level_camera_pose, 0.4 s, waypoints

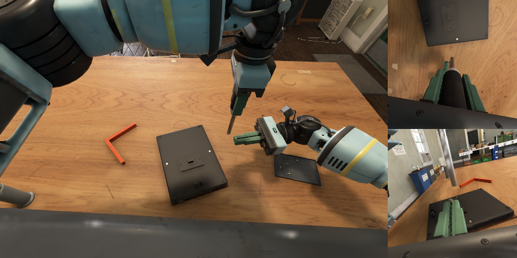R 136 428 270, -99 8 -13, -13 0 99, 2. L 101 280 277, -1 100 0, 4 0 100, 31. Base. Head 3 54. Camera 559, 0 81 59, 100 0 0
R534607317401508487487500599002 L525570319499600500504500600031 B500500500 E500500

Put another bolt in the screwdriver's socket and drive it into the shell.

R532607317401508487487501599004 L528571320500600500504500600001
